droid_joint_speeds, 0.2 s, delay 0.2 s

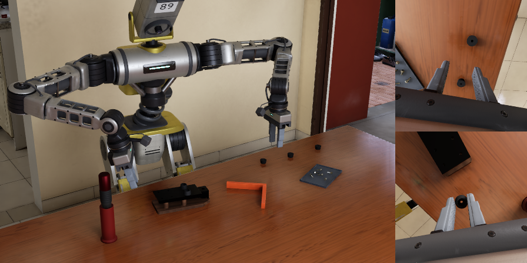R joints 87 62 -99 116 -91 67 -14, 400 -204 96, 7 25 -97, 92 -38 -3, 22. L joints 108 93 -122 128 -99 79 -54, 296 369 85, 0 0 -100, -100 1 0, 42. Torso joints 365. Base. Camera 1903 -668 916, -84 38 -39, 41 91 0

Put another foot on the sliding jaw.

[-0.12, -0.46, 0.06, -0.44, 0.09, -0.06, -0.50, 0.84, -0.14, 0.19, 0.00, -0.29, -0.06, -0.13, -0.22, 0.62, 0.000, 0.000, 0.000, 0.00]
